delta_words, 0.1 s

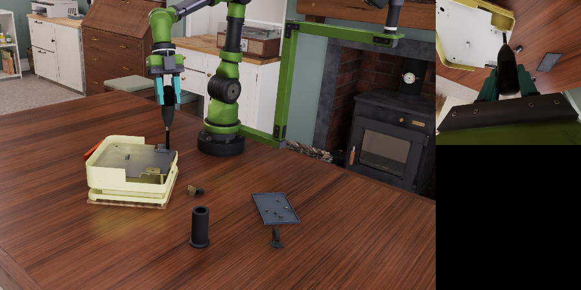R -119 356 1118, 15 93 -32, 91 0 41, 37. Camera 1362, 2 40 92, 100 -5 0

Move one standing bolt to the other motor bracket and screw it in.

R right 1 up 1 near 2 tipaway 0 close 36
